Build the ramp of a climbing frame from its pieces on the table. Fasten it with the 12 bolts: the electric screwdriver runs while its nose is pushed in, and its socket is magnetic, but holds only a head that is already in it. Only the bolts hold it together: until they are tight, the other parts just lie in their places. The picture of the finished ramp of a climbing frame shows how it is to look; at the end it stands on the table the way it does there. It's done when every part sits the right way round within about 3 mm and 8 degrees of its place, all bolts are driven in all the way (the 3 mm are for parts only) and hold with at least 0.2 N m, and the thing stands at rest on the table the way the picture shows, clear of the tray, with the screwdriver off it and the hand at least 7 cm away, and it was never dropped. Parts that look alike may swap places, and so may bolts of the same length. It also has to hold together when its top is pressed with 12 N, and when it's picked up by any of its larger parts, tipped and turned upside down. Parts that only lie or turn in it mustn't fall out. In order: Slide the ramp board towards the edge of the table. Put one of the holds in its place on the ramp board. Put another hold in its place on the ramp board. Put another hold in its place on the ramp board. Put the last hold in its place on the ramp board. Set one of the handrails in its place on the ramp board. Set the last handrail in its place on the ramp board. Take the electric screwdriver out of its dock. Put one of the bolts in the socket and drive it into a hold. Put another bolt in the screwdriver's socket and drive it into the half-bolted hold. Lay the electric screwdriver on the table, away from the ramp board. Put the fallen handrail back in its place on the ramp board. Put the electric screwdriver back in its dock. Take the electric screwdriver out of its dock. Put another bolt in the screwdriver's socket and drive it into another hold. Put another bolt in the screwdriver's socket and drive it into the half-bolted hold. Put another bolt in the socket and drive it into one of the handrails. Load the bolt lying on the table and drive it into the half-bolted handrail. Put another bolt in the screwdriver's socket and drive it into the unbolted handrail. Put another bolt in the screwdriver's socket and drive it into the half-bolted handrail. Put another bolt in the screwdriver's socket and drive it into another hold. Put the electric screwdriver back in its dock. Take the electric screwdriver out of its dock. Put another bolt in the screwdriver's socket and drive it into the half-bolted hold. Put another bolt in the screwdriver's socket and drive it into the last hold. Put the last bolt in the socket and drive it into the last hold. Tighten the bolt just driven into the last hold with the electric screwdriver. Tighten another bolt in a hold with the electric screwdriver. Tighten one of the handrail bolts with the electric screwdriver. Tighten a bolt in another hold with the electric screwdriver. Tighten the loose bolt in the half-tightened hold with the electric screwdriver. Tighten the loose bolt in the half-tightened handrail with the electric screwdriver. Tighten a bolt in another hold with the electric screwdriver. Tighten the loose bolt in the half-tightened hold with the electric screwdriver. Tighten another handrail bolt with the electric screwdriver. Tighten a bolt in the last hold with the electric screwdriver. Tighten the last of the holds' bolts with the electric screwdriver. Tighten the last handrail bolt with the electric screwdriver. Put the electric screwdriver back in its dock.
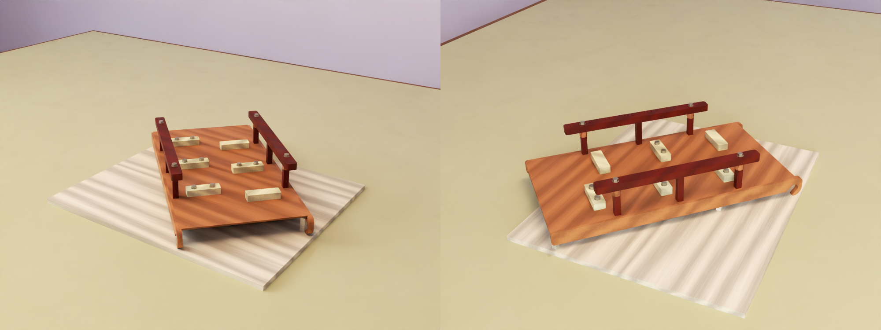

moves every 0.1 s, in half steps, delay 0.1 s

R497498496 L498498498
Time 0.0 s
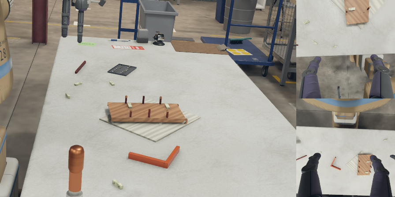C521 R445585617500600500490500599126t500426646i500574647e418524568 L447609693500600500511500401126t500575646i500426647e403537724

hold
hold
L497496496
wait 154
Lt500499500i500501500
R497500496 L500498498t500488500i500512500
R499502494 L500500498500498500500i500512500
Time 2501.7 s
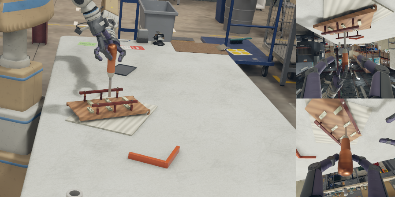C521 R477623683547588511514480597029t500477645i500522645e414535641 L475639722512531406599500513060t500538646i500462647e462585835

R493508463524500496500
R496504478516500497500e471520467
R496500491
hold
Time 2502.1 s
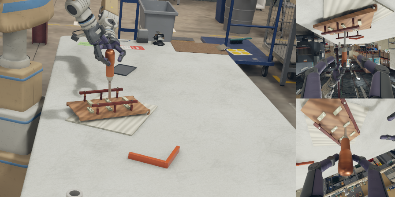C521 R476626676549584523514466593029t500477645i500522645e404542628 L475639722512531406599500513060t500538646i500462647e462585835

hold
hold
R496496501502500500500
hold
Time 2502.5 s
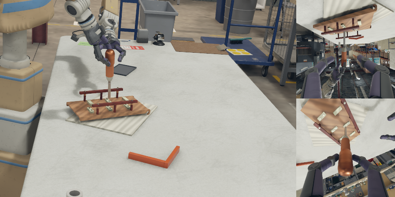C521 R476626676549584524514466593029t500477645i500522645e404542627 L475639722512531406599500513060t500538646i500462647e462585835

hold
R498496502
hold
hold
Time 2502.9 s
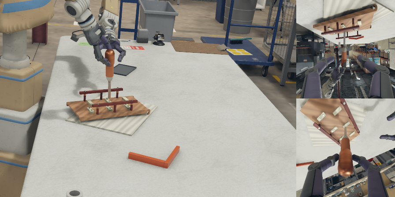C521 R476626676549584524514465593029t500477645i500522645e403542627 L475639722512531406599500513060t500538646i500462647e462585835

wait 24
R498498500
R498504502
R498508502
R498508500
R498504500
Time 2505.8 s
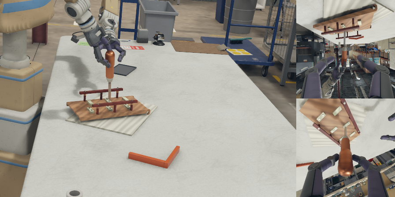C521 R476627676549584524514465593029t500477645i500522645e404543627 L475639722512531406599500513060t500538646i500462647e462585835

R496502501
R498496511494500501500
R500492520486500501500
R503486536478500502500
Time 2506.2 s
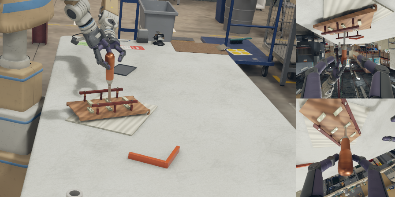C521 R476629676549584523514467593029t500477645i500522645e405544628 L475639722512531406599500513060t500538646i500462647e462585835

R503484548472500503500
R504484552470500504500
R504486552470500504500
R502490544472500503500
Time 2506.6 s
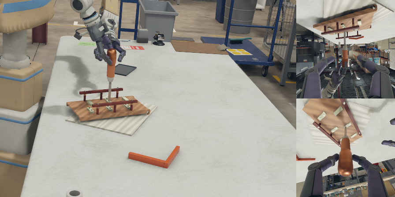C521 R477627683547588510514481597029t500477645i500522645e415537641 L475639722512531406599500513060t500538646i500462647e462585835

R502494534478500502500e532484582
R501496518488500500500
hold
R496498499
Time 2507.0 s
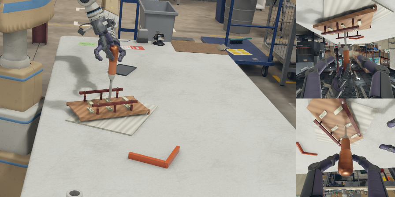C521 R478626691545589494514499599029t500477645i500522645e422534657 L475639722512531406599500513060t500538646i500462647e462585835

hold
hold
Rt500523491
hold
hold
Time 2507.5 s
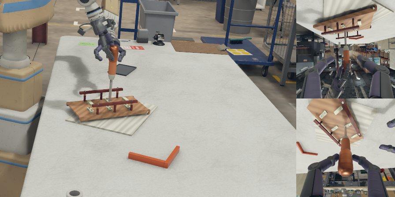C521 R478626691545589494514499599029t500477645i500522645e422534657 L475639722512531406599500513060t500538646i500462647e462585835

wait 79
R496498501
R494498501
hold
R496498501
hold
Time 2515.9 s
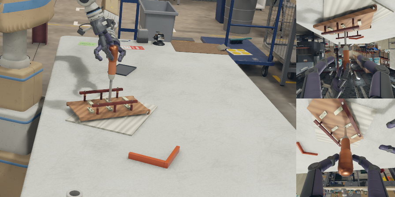C521 R478626691545589494514499599029t500477645i500522645e422534657 L475639722512531406599500513060t500538646i500462647e462585835

R496498503
hold
hold
hold
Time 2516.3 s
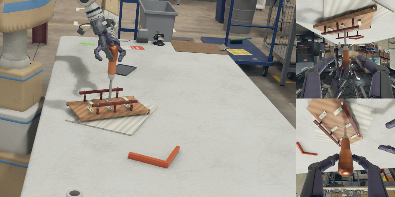C521 R478626692545589494514499599029t500477645i500522645e422534658 L475639722512531406599500513060t500538646i500462647e462585835

R498500498
hold
R497498496
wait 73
R498496498
R499494496502500502500
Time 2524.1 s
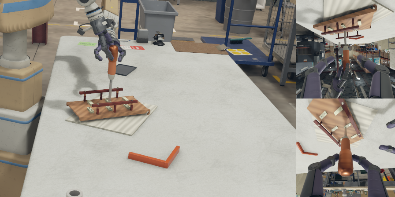C521 R478626691545589494514499599029t500477645i500522645e422534657 L475639722512531406599500513060t500538646i500462647e462585835

R499488492504500501500
R497486484510500500500
R494490471518500497500
R492498457526500497500
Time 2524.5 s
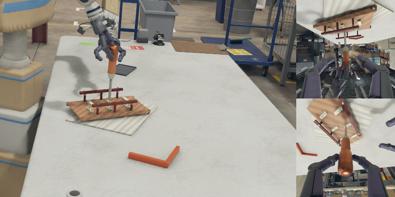C521 R478625689545589499514495599029t500477645i500522645e420534654 L475639722512531406599500513060t500538646i500462647e462585835

R490502449530500496500
R490504449529500494500
R491508453528500495500
R493508461526500497500e454532440
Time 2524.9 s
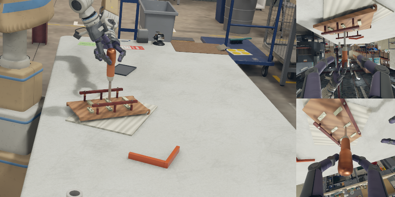C521 R476626680547587516514475596029t500477645i500522645e411539635 L475639722512531406599500513060t500538646i500462647e462585835

R493506475516500499500
R496502491508500499500
hold
R498498502
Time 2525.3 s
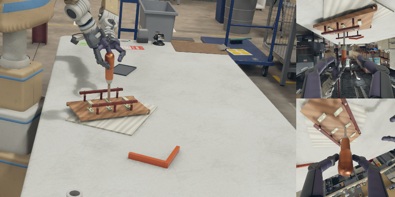C521 R476628675548584525513465593029t500477645i500522645e404544627 L475639722512531406599500513060t500538646i500462647e462585835

hold
hold
hold
hold
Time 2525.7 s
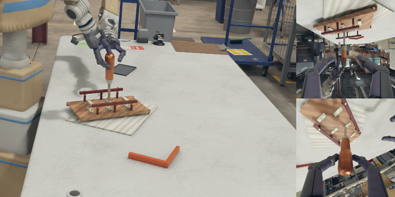C521 R476628675548584525513465593029t500477645i500522645e404544626 L475639722512531406599500513060t500538646i500462647e462585835

hold
hold
hold
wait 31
R496496503498500498500
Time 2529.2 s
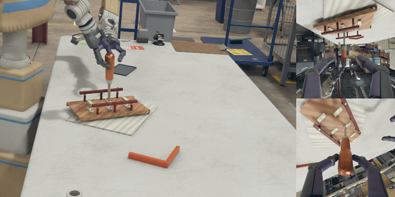C521 R476628676548584525513465593029t500477645i500522645e404544626 L475639722512531406599500513060t500538646i500462647e462585835

hold
R497496505
R499494506
R499496506
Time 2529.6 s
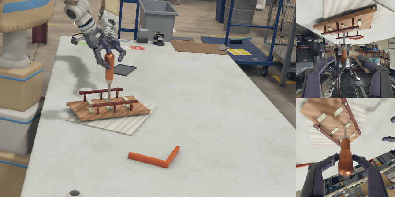C521 R476629676549584524513466593029t500477645i500522645e404544627 L475639722512531406599500513060t500538646i500462647e462585835

R500496508498500500500
R499494515492500501500
R501490524486500503500
R503488538478500504500
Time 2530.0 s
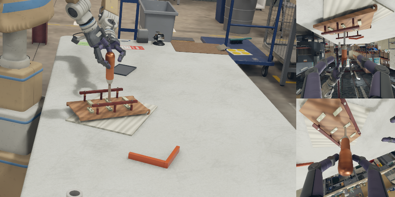C521 R476628677548585522513468594029t500477645i500522645e406543629 L475639722512531406599500513060t500538646i500462647e462585835

R505486548472500503500
R506488552468500504500
R503490548470500504500
R502492540474500503500
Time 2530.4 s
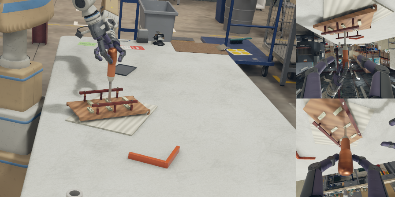C521 R477627685546589507514486598029t500477645i500522645e416537644 L475639722512531406599500513060t500538646i500462647e462585835

R501494528482500501500
hold
hold
hold
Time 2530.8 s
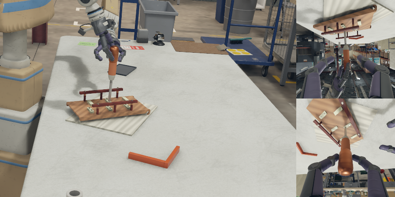C521 R478627691544590495514499599029t500477645i500522645e422535657 L475639722512531406599500513060t500538646i500462647e462585835

R496496499
hold
hold
R498496498498500500500
hold
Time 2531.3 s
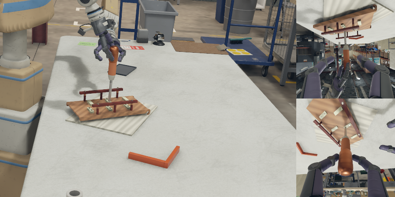C521 R478627691544590495514499599029t500477645i500522645e422535657 L475639722512531406599500513060t500538646i500462647e462585835

hold
R496496501
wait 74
L497496496t500498500i500503500
L498498490t500492499i500512498
L501498475t500484497i500523495
